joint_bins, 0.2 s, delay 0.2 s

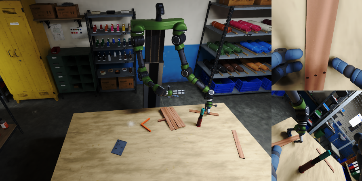R joints -20 17 82 53 -101 -40, 501 164 1061, 2 99 -13, 60 9 79, 126, tips 0 -75 146, 12 74 147, -12 74 147. L joints 46 18 50 50 -57 91, 491 518 761, 9 -4 -99, 94 -33 10, 45, tips 0 32 129, 12 -30 130, -12 -30 130. Torso joints 740. Base. Camera 1742 -369 2000, -82 6 -57, 8 100 -1

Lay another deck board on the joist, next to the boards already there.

128 128 128 128 128 128 255 128 128 128 128 128 128 128 128 128 128 128 128 128 128 128 71 128 127 128 128 129 128 128 129 128 128 128 128 128
